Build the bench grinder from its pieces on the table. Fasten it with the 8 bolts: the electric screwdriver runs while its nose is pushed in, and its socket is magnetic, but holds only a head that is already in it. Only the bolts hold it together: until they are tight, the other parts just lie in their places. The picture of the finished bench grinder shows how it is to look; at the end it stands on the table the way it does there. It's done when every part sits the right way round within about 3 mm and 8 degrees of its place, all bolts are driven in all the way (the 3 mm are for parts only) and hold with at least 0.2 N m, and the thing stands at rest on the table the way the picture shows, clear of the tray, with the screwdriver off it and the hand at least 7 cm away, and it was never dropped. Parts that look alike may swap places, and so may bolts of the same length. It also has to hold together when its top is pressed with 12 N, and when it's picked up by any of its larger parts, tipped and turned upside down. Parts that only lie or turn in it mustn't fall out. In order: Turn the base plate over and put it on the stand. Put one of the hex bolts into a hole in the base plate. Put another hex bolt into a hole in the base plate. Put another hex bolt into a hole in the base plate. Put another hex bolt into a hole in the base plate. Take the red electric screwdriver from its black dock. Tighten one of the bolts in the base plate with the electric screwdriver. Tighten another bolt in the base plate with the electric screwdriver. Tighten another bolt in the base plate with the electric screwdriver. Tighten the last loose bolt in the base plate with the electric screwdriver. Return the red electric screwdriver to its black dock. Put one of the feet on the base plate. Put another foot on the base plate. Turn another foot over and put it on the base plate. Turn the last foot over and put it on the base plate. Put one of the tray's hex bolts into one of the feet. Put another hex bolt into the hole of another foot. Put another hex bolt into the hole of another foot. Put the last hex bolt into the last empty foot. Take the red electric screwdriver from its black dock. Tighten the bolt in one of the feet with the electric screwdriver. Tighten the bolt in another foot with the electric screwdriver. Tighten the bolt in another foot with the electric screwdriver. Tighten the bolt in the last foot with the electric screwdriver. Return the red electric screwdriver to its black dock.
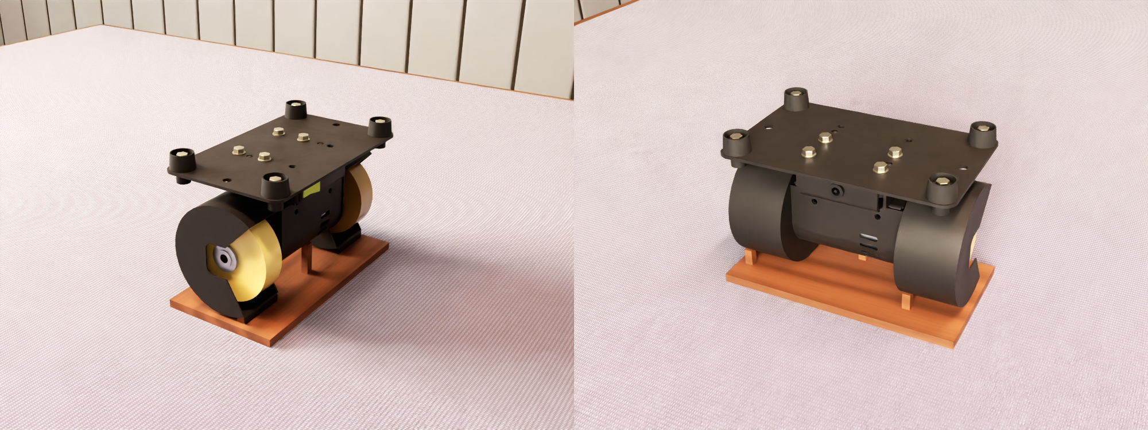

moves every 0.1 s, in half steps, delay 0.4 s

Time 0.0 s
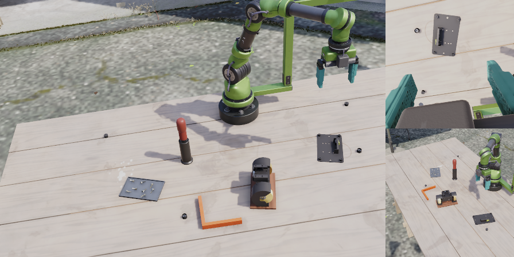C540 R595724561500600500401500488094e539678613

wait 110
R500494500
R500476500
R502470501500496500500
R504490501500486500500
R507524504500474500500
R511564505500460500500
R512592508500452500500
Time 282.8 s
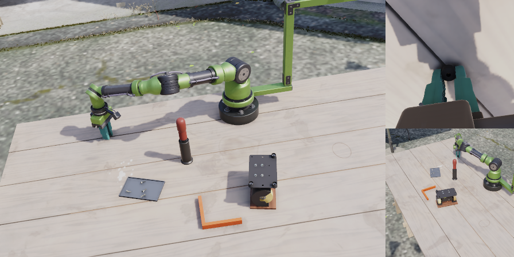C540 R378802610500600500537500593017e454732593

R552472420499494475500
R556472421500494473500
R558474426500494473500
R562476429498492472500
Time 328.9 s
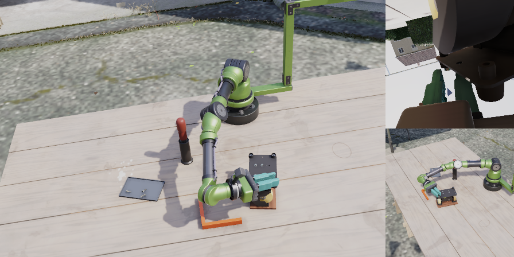C540 R540771503594513532468496595016e493745560

R426508515453488509500
R416520516448484511500
R411526519446480513500
R408526520446478513530
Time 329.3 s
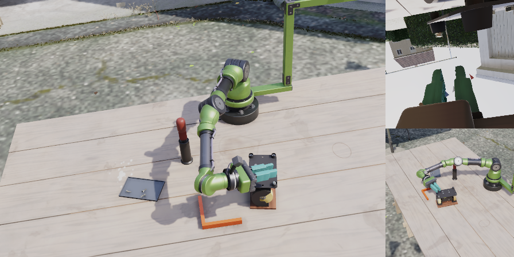C540 R536761503593517532467502594016e491738561

R408524520446474513500
R410524521448472513500
R410522521450468514500
R408522520452466514500
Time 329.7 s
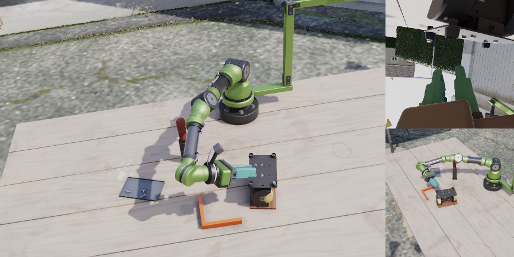C540 R519764507587537532456533583016e485735565

R408522520454464515500
R408522520455462516500
R408522520459460517500
R406522519461458517500
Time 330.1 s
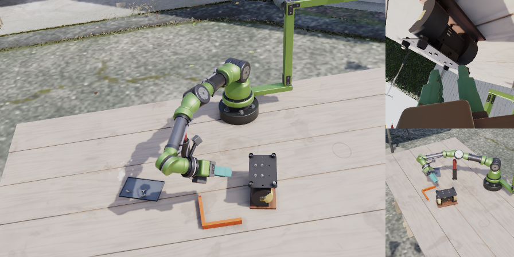C540 R498770512576558529436555554030e479732569

R405522517464456516500
R405522517466454517500
R405520517467452519500
R405518517469450520500e472488529
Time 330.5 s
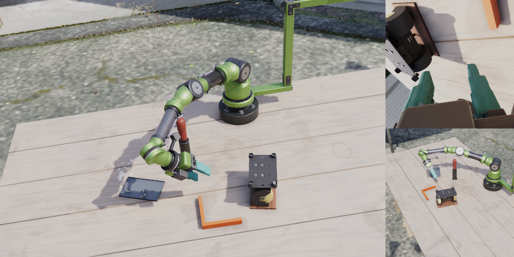C540 R478774517559576526420558513046e474728574

R405518517473450519500
R403518516477450520500
R405516515478448523500
R407518516480448523500e487482523
